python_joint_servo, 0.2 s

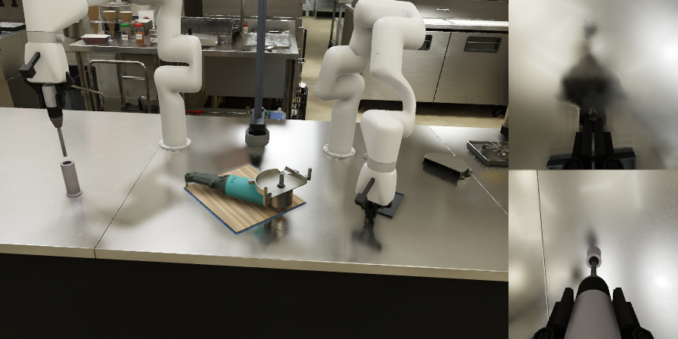R joints 1 -13 -31 117 -1 65 -29, 457 -561 311, 19 1 -98, 0 -100 -1, 37. L joints -20 18 15 134 -9 29 -35, 507 360 25, 1 0 -100, -61 -79 0, 2. Camera 1468 48 674, -88 -3 -48, -5 100 3
right.servo_j([0.016, -0.224, -0.535, 2.050, -0.019, 1.127, -0.508])
right.gripper.move(0.037)
left.servo_j([-0.344, 0.310, 0.265, 2.332, -0.159, 0.512, -0.615])
left.gripper.move(0.002)

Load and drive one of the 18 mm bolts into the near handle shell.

right.servo_j([0.015, -0.232, -0.531, 2.052, -0.023, 1.131, -0.502])
right.gripper.move(0.000)
left.gripper.move(0.000)
